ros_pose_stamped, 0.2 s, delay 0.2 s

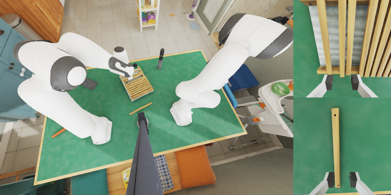R 225 -710 63, -10 14 -99, 95 -28 -13, 28. L 462 55 113, 0 -1 -100, -96 -28 0, 34. Camera -105 -11 887, 35 -7 -93, -21 -98 0
right_pose: {position: {x: 0.2249, y: -0.7102, z: 0.0627}, orientation: {x: -0.800, y: -0.594, z: -0.003, w: 0.086}}
right_gripper: {position: 0.0283}
left_pose: {position: {x: 0.4621, y: 0.0554, z: 0.1127}, orientation: {x: 0.799, y: -0.602, z: 0.004, w: 0.003}}
left_gripper: {position: 0.0344}

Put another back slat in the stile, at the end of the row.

right_pose: {position: {x: 0.2043, y: -0.6964, z: 0.0345}, orientation: {x: -0.799, y: -0.596, z: -0.063, w: 0.045}}
left_pose: {position: {x: 0.4620, y: 0.0553, z: 0.1128}, orientation: {x: 0.798, y: -0.602, z: 0.004, w: 0.003}}
